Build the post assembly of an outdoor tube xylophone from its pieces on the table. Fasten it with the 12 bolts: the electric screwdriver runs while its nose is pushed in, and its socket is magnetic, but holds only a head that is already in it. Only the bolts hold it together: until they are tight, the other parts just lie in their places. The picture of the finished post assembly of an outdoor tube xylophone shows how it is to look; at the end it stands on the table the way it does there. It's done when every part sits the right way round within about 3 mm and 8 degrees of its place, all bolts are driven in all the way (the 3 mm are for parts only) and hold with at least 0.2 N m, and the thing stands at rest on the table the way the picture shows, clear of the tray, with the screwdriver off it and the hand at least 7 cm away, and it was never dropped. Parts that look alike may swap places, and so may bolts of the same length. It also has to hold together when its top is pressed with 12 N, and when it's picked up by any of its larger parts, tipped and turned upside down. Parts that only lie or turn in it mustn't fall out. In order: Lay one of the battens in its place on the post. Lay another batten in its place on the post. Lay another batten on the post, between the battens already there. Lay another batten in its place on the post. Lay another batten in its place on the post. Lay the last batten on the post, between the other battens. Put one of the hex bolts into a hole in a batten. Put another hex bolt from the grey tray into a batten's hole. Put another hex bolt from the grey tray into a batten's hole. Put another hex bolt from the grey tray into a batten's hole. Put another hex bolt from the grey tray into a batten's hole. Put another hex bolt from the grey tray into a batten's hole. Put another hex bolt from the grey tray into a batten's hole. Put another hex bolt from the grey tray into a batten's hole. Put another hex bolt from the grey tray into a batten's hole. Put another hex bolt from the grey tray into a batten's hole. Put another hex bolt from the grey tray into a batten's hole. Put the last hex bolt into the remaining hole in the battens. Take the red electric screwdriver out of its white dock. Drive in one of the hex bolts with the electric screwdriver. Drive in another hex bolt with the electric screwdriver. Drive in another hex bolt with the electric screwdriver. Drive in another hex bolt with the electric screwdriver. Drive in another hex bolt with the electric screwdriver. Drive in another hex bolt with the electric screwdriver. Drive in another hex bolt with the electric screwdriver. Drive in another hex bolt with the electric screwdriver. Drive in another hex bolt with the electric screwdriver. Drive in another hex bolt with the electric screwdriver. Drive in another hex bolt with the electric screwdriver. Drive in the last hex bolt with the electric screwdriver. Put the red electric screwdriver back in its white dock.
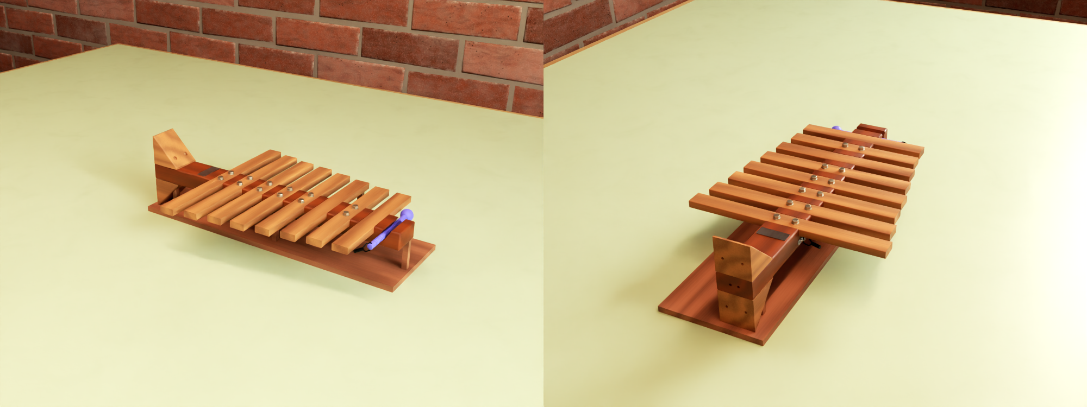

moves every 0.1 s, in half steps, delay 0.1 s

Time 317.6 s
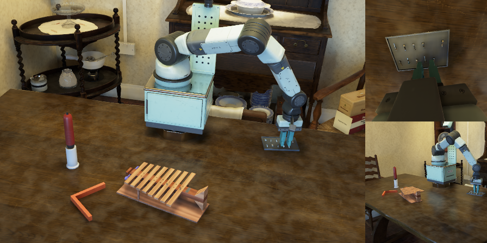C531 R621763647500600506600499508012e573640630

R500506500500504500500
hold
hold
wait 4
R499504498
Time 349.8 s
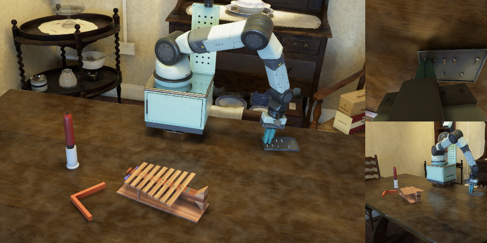C531 R604767656487599499599513511006e576638636

R495474491
R483460482
R469448466498502501500
R453444451
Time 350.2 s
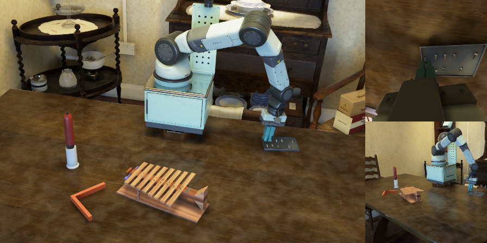C531 R602762654487599499599513511006e573633635

R443446439496504499500
R435450434491506499500
R428456428489508499500
R427464424489508499500
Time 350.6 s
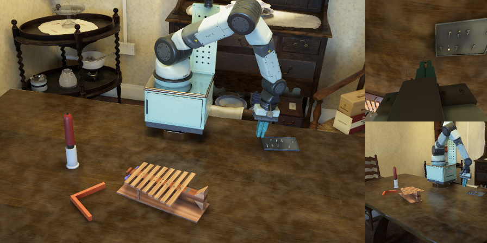C531 R591750642488599496599512508006e561620631

R426470420487508500500
R426474420483510500500
R425476418481512500500
R428476419481514500500
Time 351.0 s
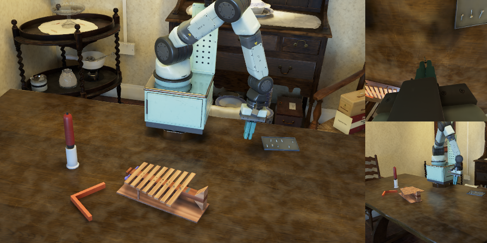C531 R576743626488599487599512500006e550611631

R428478419479516501500
R428480419477516500500
R428484421475516502500
R427488417472518504500
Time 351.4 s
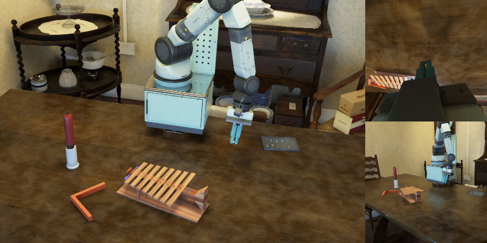C531 R560739609487596474599511488006e545605633

R428492419470520504500
R422494417468522507500
R422496415465526510500
R424498414462528511500
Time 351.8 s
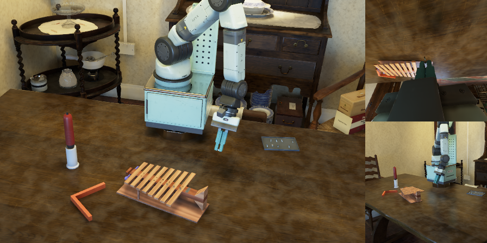C531 R544737591479588458595510471006e546606632

R429502419458530514500
R431506422458532519500
R435510427459532523500
R438514432460532525500
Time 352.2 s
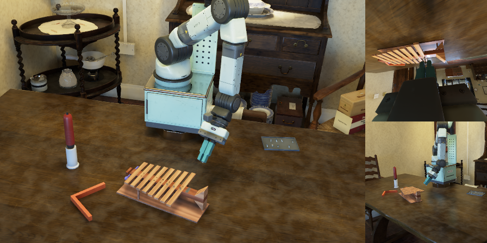C531 R529737574459571442586508449006e550616624

R445518439465528523500
R451524449476522517500
R465524466486512509500
R481520481
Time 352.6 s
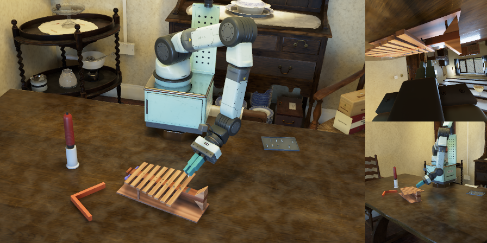C531 R517741561438549438573505431006e556633616

R493514492
hold
hold
hold
